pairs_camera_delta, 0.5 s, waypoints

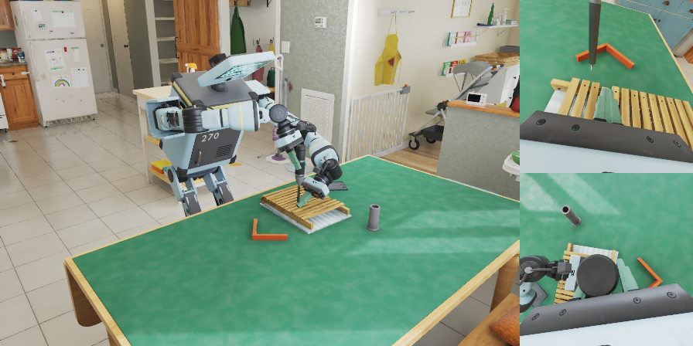R 153 -32 1528, 42 90 9, -53 33 -78, 36. L 160 127 1647, -69 68 -26, -58 -30 75, 0. Base. Camera 804, 0 -93 -37

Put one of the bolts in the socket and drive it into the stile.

R: position x=+9 y=+18 z=+6 rotation rx=-1.0 ry=-4.9 rz=-3.1 grip=-10 | L: position x=-1 y=+3 z=+1 rotation rx=-0.1 ry=-0.1 rz=-0.1 | base forward=+0 left=+0 turn_left=+0.0
